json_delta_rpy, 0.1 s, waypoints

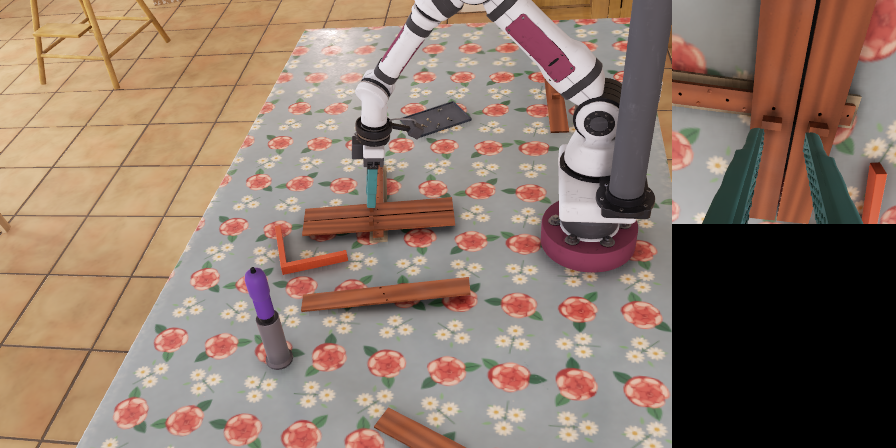R 419 -42 65, 14 3 -99, -22 98 0, 32. Camera 111 1071 959, 26 -73 -64, -97 -22 -14

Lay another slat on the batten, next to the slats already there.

{"arm": {"position": {"x": -57.6, "y": 124.0, "z": 10.6}, "rotation": {"roll": -0.4, "pitch": 1.0, "yaw": 33.1}}}
